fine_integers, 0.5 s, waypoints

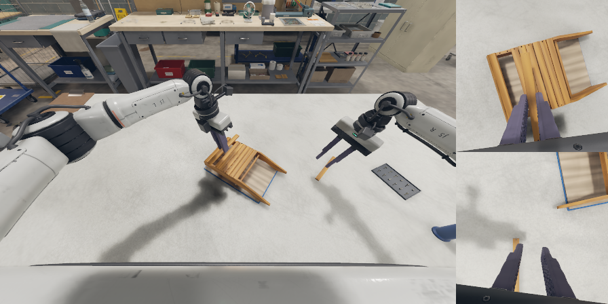R 485 -375 104, 0 22 -98, 81 57 12, 34. L 522 19 139, 0 -23 -97, -67 -72 17, 16. Base. Head 0 52. Camera 145 0 590, 62 0 -79, 0 -100 0
48532,-37546,10437,-13800,-26938,-2916,3407,52234,1911,13868,27249,-10562,1186,1558,0,0,0,15,9074

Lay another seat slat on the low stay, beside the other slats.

50686,-43685,4962,-12665,-28752,-61,3407,54911,1886,9732,29976,-9316,49,1156,-1,0,0,31,9093
